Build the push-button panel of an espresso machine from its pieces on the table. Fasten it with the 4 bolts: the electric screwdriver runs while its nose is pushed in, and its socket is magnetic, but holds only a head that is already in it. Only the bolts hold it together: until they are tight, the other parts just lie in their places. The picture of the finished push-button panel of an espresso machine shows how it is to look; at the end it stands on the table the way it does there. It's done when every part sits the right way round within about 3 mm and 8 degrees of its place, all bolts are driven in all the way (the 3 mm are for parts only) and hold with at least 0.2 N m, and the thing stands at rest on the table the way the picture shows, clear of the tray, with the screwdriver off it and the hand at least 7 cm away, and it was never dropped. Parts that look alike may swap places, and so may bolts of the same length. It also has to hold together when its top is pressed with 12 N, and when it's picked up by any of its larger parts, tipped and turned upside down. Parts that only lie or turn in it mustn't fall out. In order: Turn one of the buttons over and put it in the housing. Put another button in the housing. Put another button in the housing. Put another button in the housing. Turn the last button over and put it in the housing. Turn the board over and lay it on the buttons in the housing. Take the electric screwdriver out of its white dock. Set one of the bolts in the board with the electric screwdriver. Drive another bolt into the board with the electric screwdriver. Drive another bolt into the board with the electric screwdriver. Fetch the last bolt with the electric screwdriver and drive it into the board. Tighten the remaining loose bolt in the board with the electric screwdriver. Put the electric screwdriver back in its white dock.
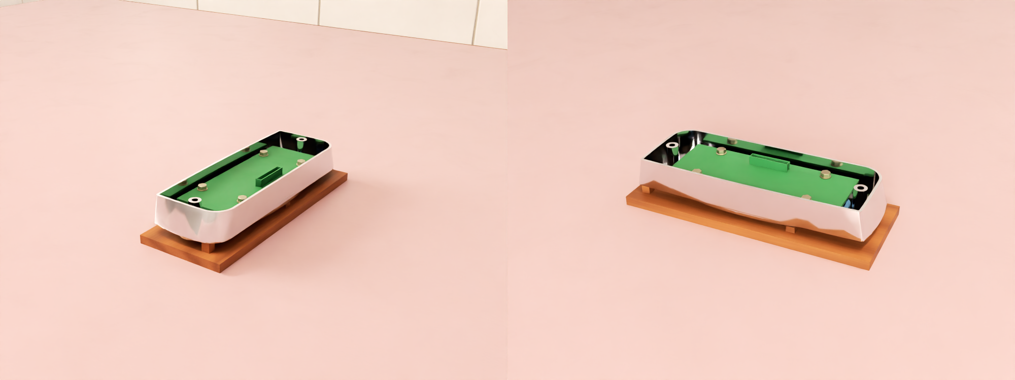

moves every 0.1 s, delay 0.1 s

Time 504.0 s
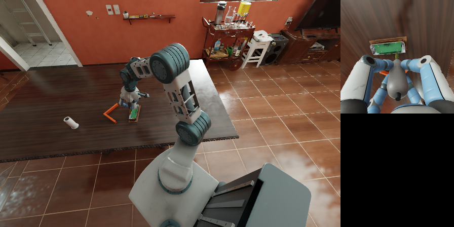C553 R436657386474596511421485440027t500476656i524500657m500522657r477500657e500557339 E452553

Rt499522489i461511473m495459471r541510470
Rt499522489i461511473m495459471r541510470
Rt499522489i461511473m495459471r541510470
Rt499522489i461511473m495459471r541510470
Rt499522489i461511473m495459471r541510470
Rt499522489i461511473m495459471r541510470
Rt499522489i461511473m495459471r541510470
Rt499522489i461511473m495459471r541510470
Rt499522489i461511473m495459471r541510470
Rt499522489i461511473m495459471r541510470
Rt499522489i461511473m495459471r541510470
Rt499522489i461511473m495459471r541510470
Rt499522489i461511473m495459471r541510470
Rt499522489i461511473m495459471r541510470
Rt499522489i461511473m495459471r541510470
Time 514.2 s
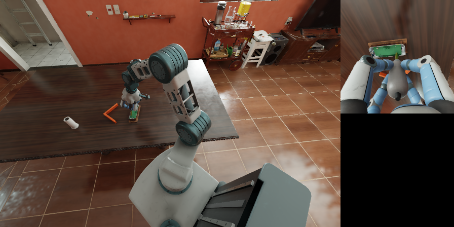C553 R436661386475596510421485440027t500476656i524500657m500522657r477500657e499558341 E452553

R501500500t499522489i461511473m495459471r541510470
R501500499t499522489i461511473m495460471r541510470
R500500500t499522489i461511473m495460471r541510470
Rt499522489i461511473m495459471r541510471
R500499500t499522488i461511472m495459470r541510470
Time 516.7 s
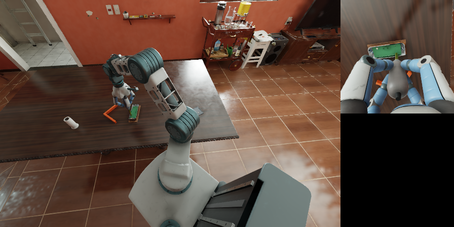C553 R428660390499600499419499441027t500476656i524500657m500522657r477500657e479565350 E452553

Rt499522489i461511473m495460471r540510472
Rt499522488i461511472m495460471r540510471
Rt499522489i461511473m495460471r541510471
Rt499522489i461511473m495460471r541510471
Rt499522488i461511472m495460471r540510471
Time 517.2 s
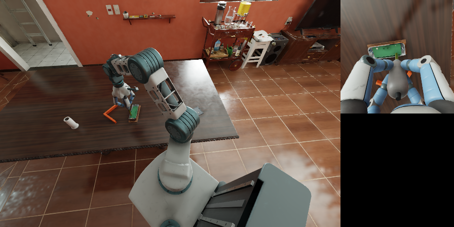C553 R428660390499600499419499441027t500476656i524500657m500522657r477500657e479565350 E452553

Rt499522488i461511472m495460471r540510471
Rt499522488i461511472m495460471r540510471
Rt499522489i461511473m495460472r540510471
Rt499522489i461511473m495460472r540510472
Rt499522488i461511472m495460471r540510471
Rt499522489i461511473m495460471r541510471
Rt499522489i461511473m495460472r540510471
Rt499522489i461511473m495460472r540510472
Rt499522488i461511472m495460471r540510471
Rt499522489i461511473m495460471r541510471
Rt499522488i461510472m495460471r540510471
Rt499522489i461510473m495460472r540510472
Rt499522489i461510473m495460472r540510472
Rt499522489i461510472m495460471r541510471
R500502500t499522489i461510473m495460471r541510471
Rt499522488i461510472m495460471r540510471
Rt499522489i461510473m495460472r540510472
Rt499522488i461510472m495460471r540510471
Rt499522489i461510473m495460472r541510471
Rt499522489i461510473m495460472r541510471
Rt499522488i461510472m495460471r540510471
Rt499522488i461510472m495460471r540510471
Rt499522488i461510472m495460471r540510471
Rt499522489i461510473m495460472r540510471
Rt499522489i461510473m495460472r540510471
Rt499522489i461510472m495460471r540510471
Rt499522489i461510472m495460471r541510471
Rt499522489i461510472m495460471r541510471
Rt499522488i461510472m495460471r540510471
Rt499522489i461510473m495460472r540510472
Rt499522489i461510473m495460472r540510472
Rt499522489i461510472m495460471r541510471
R500502500500500499500t499522489i461510472m495460471r541510471
R500503499499500499500t499522488i461510472m495460471r540510471
R499504499t499522489i461510473m495460472r540510472
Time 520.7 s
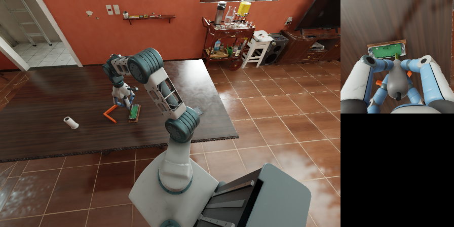C553 R428660390500600499419499441027t500476656i524500657m500522657r477500657e479565350 E452553

Rt499522489i461510472m495460471r540510472
R500504500t499522489i461510472m495460471r539510472
Rt499522489i461510472m495460471r540510472
Rt499522489i461510472m495460471r540510472
Rt499522489i461510472m495460471r540510472
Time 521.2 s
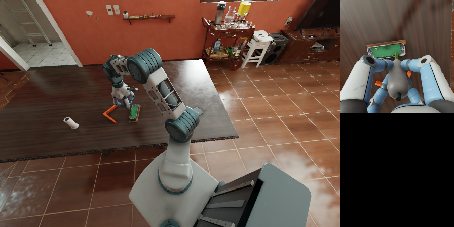C553 R427660390500600498419499441027t500476656i524500657m500522657r477500656e478565350 E452553

Rt499522489i461510472m495460471r540510472
Rt499522489i461510472m495460471r540510472
Rt499522489i461510472m495460471r540510472
Rt499522489i461510472m495460471r540510472
Rt499522489i461510472m495460471r540510472
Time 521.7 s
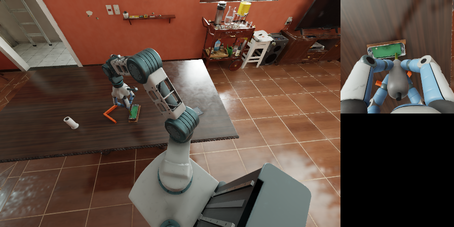C553 R427660390500600498419499441027t500476656i524500657m500522657r477500656e478565350 E452553

Rt499522489i461510472m495460471r540510472
Rt499522489i461510472m495460471r540510472
Rt499522489i461510472m495460471r540510472
R501501499t499522489i461510472m495460471r540510472
R501500499t499522489i461510472m495460471r540510472
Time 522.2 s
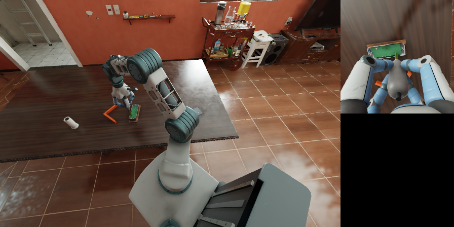C553 R427660390500600498419499441027t500476656i524500657m500522657r477500656e478565350 E452553

R501500500t499522489i461510472m495460471r540510472
R501500500t499522489i460510472m495459471r540510472
Rt499522489i460510472m495459471r540510472
Rt499522489i460510472m495460471r540510472
R500500500t499522489i460510472m495460471r540510472
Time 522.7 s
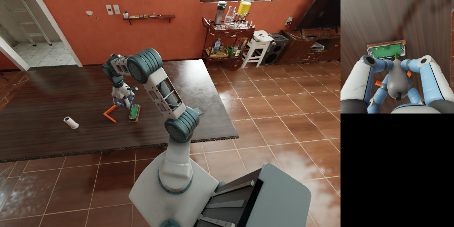C553 R427660390500600498419499441027t500476656i524500657m500522657r477500656e479565350 E452553

Rt499522489i460510472m495460471r540510472
Rt499522489i460510472m495459471r540510472
Rt499522489i460510472m495459471r540510472
Rt499522489i460510472m495460471r540510472
R500501500t499522489i460510472m495460471r540510472
R500502500t499522489i460510472m495460471r540510472
R500503500t499522489i460510472m495460471r540510472
Rt499522489i460510472m495460471r540510472
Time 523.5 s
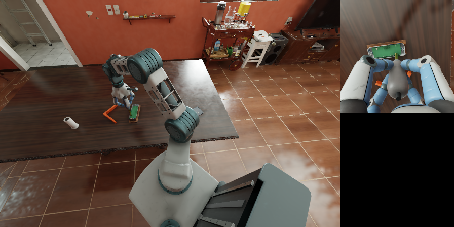C553 R427660390500600498419499441027t500476656i524500657m500522657r477500656e478565350 E452553

R500503500t499522489i460510472m495460471r540510472
Rt499522489i460510472m495460471r540510472
Rt499522489i460510472m495460471r540510472
Rt499522489i460510472m495460471r540510472
Rt499522489i460510472m495460471r540510472
Rt499522489i460510472m495460471r540510472
Rt499522489i460510472m495460471r540510472
R501501500t499522489i460510472m495460471r540510472
R501499500t499522489i460510472m495460471r540510472
R500498500t499522489i460510472m495460471r540510472
Rt499522489i460510472m495459471r540510471
